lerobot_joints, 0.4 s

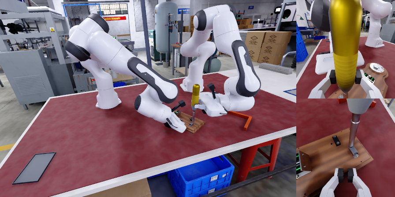R joints -18 53 53 123 83 12 23, 495 10 37, 0 81 -59, 100 0 0, 8. L joints 22 38 -15 121 90 102 22, 509 81 142, -26 -96 4, -97 26 0, 33. Camera 1099 -321 519, -87 22 -44, 28 96 -6
{"right_j1.pos": -17.6, "right_j2.pos": 53.2, "right_j3.pos": 53.0, "right_j4.pos": 122.6, "right_j5.pos": 83.1, "right_j6.pos": 11.7, "right_j7.pos": 23.4, "right_grip.pos": 9, "left_j1.pos": 22.0, "left_j2.pos": 37.6, "left_j3.pos": -14.5, "left_j4.pos": 121.1, "left_j5.pos": 90.0, "left_j6.pos": 102.2, "left_j7.pos": 22.0, "left_grip.pos": 42}

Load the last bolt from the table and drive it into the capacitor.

{"right_j1.pos": -17.6, "right_j2.pos": 53.2, "right_j3.pos": 53.0, "right_j4.pos": 122.6, "right_j5.pos": 83.1, "right_j6.pos": 11.7, "right_j7.pos": 23.3, "right_grip.pos": 10, "left_j1.pos": 21.9, "left_j2.pos": 38.2, "left_j3.pos": -14.4, "left_j4.pos": 120.7, "left_j5.pos": 90.0, "left_j6.pos": 102.2, "left_j7.pos": 21.7, "left_grip.pos": 0}
